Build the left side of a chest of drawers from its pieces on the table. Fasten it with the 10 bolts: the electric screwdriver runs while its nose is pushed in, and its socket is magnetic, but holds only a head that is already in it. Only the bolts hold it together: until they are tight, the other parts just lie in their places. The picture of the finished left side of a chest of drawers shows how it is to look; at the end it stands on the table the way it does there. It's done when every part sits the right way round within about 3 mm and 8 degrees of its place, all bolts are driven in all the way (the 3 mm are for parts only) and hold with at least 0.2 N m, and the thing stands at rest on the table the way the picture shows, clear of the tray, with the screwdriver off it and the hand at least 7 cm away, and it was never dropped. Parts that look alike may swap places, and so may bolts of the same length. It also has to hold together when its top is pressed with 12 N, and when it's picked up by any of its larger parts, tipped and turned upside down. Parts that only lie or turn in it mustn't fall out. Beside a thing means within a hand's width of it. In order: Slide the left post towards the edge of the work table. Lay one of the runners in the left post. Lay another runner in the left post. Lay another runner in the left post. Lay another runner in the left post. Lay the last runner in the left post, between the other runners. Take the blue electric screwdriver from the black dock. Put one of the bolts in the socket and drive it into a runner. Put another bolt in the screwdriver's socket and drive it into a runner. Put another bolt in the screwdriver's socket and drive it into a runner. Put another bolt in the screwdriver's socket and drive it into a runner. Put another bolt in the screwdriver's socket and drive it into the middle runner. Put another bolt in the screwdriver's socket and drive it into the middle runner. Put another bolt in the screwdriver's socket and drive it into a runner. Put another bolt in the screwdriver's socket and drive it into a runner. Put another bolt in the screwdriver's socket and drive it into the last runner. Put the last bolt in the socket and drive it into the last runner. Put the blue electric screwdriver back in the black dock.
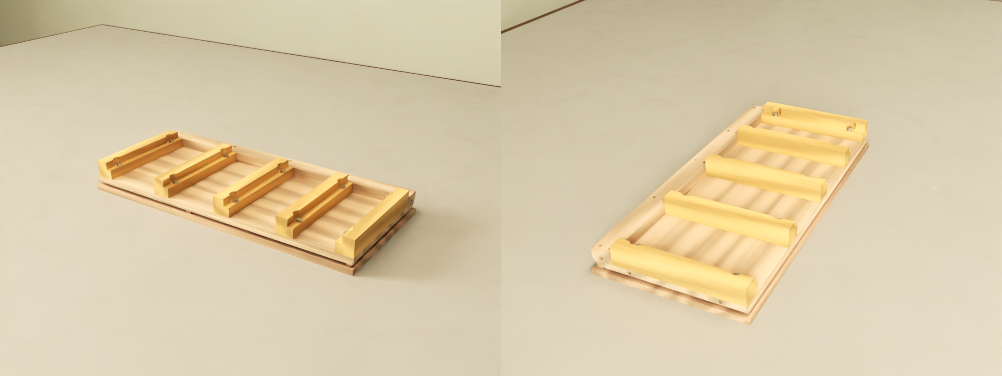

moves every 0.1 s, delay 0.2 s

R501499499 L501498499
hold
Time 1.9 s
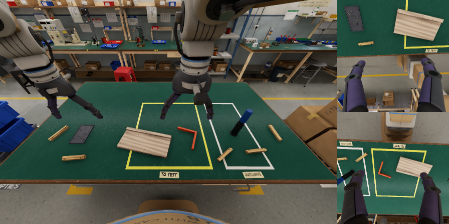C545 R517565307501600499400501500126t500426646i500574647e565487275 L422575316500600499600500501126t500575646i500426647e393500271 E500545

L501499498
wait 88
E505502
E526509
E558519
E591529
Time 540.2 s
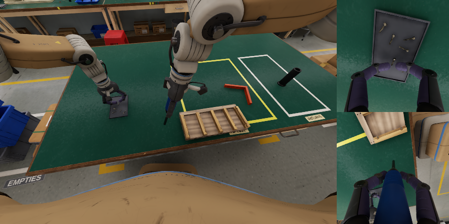C558 R505588306482598497483494402024t500480646i500521647e570509296 L434628342506600504410507457009t500513630i500487631e408531297 E500557

hold
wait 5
L501499498
L501500498
L500501499
L500502499
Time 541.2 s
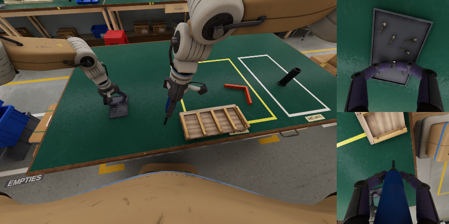C558 R505588306482598497483494402024t500480646i500521647e569509296 L434629342506600504410507457009t500513630i500487631e408532297 E500557

L501502498t500500501i500501500
L501502498t500498500i500504498
Lt500497499i500506497
Lt500498500
Lt500499501
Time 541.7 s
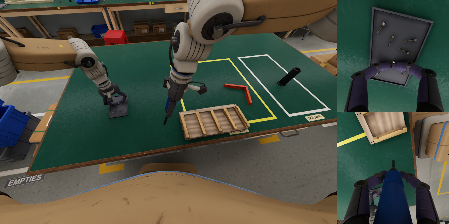C558 R505588307482598497483494402024t500480646i500521647e569509296 L434630342506600504410507457003t500510627i500490629e408532297 E500557

Lt500499502i500502500
hold
Ri500460477 L502501499t500499501
hold
Li500502500
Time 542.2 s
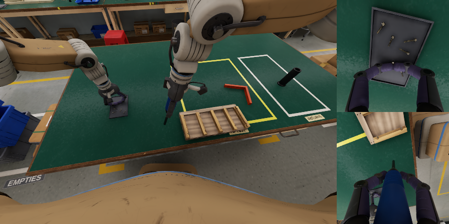C558 R505588307482598497483494402024t500480646i500521647e569509296 L434630342506600504410507457000t500508627i500493628e408532297 E500557

hold
hold
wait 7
Lt500499502e495530498
Re499497499
Lt500499501i500502499
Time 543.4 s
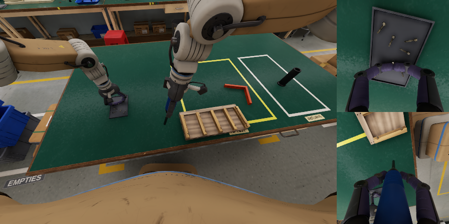C558 R504588307482598497483494402024t500480646i500521647e569509296 L434630342506600504410507458000t500508627i500494628e407537297 E500557

L499500497i500504498
L499498497
L500495498
L500493499t500499500i500504498
L501491499499500502500t500498500
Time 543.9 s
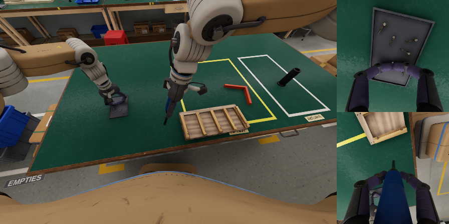C558 R504589306482598497483494402024t500480646i500521647e569508296 L434629342506600504410507458000t500508628i500493629e406539296 E500557

L502490498497500505500i500504498
L502491499497500506500
L501495499
Lt500498499i500505497
R500498498
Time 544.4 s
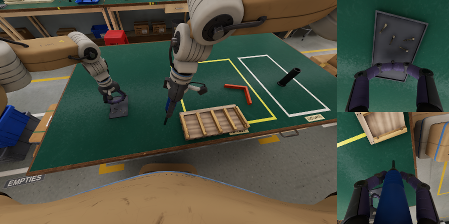C558 R505589306482598497483494402024t500480646i500521647e569508296 L434626342500600500410500457000t500507629i500493629e411537298 E500557

hold
hold
hold
hold
hold
hold
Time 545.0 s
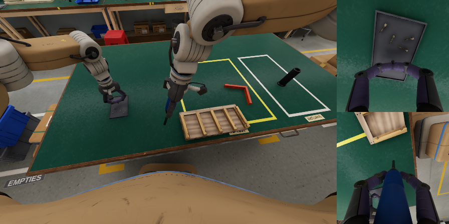C558 R504589306482598497483494402024t500480646i500521647e569508296 L434626342500600500410500457000t500507629i500494629e411537298 E500557

Li500504498
hold
hold
hold
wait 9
Li500504498
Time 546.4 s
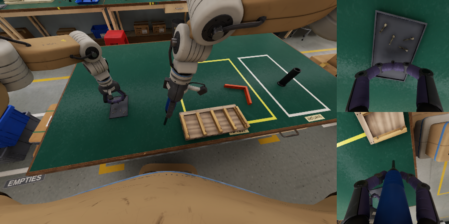C558 R504589306482598497483494402024t500480646i500521647e569508296 L434626342500600500410500457000t500507629i500494629e411537298 E500557

hold
hold
hold
hold
hold
